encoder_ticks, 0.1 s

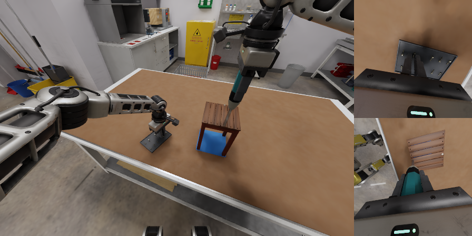R joints 108 43 -85 102 -74 104 -13, 420 -178 344, 0 -1 -100, 96 -28 1, 34. L joints 81 12 -114 61 -85 63 -78, 523 81 15, 0 0 -100, -79 61 0, 9. Torso joints 412. Base. Head 0 44. Camera 121 0 529, 72 0 -70, 0 -100 0
3276,2540,1078,3207,1210,3231,1903,34,2970,2180,749,2737,1082,2764,1164,9,412,0,0,2048,2047,2550

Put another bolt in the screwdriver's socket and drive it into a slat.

3272,2542,1078,3207,1212,3226,1902,1,2969,2180,749,2735,1082,2764,1162,9,412,0,0,2048,2047,2549
